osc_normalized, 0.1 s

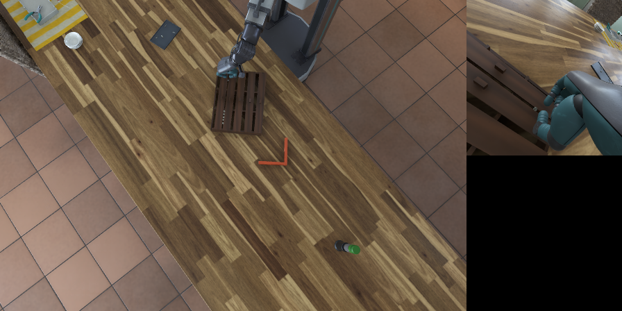R 546 220 61, -11 14 -98, 72 -67 -18, 0, tips 18 35 104, 18 61 104, 7 36 87, -9 31 78, -18 32 70. Base. Camera 926 781 1434, -11 -17 -98, -79 61 -2

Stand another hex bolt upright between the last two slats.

[0.010, -0.039, 0.006, 0.005, -0.005, -0.053, 1.00, 0.000, 0.000, 0.000, 0.000, 0.000, 0.000, 0.000, 0.000, 0.000, 0.000, 0.000, 0.000, 0.000, 0.000, 0.000, 0.000, 0.000, 0.000]
